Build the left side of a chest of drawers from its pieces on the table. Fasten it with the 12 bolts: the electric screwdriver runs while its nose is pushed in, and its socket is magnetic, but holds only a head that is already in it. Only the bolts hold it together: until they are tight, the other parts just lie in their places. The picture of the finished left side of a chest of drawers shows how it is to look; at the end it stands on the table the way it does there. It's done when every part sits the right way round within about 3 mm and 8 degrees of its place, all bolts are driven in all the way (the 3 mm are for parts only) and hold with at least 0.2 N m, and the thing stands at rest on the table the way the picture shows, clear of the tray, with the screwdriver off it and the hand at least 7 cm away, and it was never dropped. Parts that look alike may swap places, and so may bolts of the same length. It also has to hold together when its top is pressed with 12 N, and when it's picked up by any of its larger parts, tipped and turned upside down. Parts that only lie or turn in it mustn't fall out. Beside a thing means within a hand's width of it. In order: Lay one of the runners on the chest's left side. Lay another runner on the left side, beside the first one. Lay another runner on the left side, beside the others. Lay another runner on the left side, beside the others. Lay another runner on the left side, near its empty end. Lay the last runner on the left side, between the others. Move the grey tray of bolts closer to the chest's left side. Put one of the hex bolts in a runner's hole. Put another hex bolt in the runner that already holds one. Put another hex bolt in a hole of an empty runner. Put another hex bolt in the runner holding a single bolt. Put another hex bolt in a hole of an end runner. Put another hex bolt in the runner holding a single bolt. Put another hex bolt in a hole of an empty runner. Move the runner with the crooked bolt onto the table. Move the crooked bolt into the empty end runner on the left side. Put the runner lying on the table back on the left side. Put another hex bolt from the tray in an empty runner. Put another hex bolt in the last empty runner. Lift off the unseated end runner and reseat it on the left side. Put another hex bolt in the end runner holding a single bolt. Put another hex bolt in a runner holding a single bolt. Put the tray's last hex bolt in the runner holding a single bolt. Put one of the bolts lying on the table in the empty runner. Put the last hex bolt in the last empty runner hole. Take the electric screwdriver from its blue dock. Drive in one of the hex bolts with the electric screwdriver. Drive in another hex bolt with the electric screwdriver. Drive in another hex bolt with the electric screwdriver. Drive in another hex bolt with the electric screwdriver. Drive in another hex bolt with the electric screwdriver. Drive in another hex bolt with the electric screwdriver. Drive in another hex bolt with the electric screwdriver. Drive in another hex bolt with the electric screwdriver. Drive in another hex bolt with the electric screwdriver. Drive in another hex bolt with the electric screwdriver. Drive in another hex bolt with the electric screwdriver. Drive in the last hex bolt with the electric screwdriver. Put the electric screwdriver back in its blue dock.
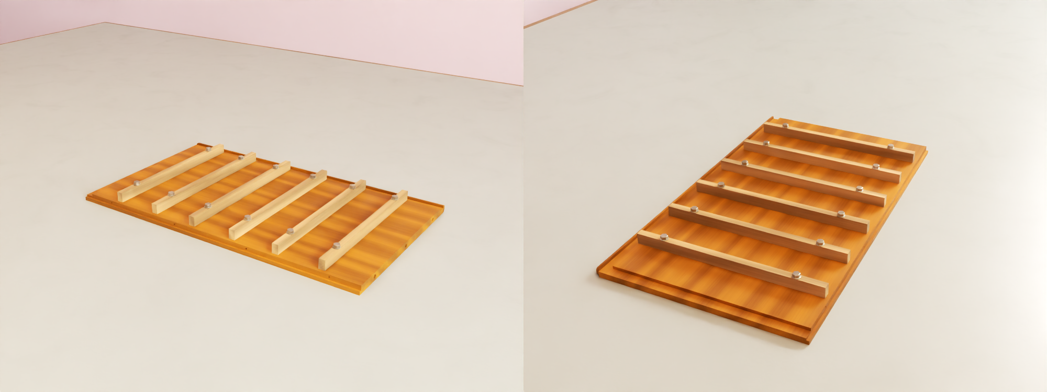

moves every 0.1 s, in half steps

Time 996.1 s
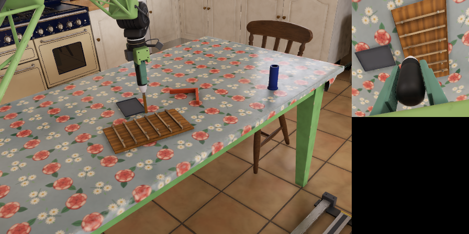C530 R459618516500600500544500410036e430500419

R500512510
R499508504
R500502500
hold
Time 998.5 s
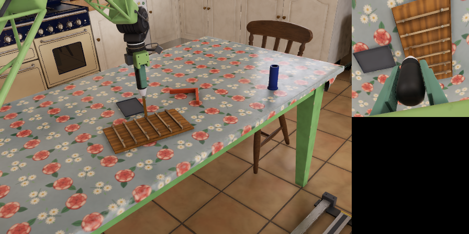C530 R458622518500600500544500410036e430502421

hold
R500498500
hold
R500500500
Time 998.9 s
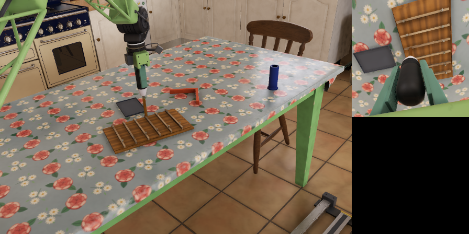C530 R458622518500600500544500410036e430502421

R500502500
R500506500
R500510500
R500514500
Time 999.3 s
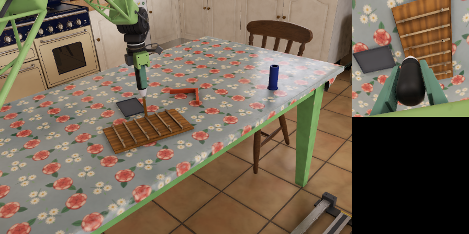C530 R458623518500600500544500410036e430503421

hold
R500510500
hold
hold
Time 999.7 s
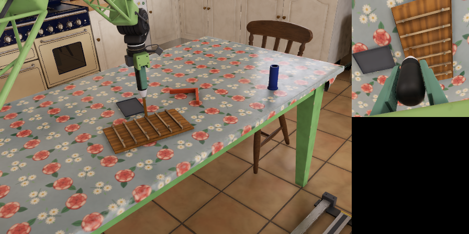C530 R458624518500600500544500410036e430503422

hold
hold
R500508500
hold
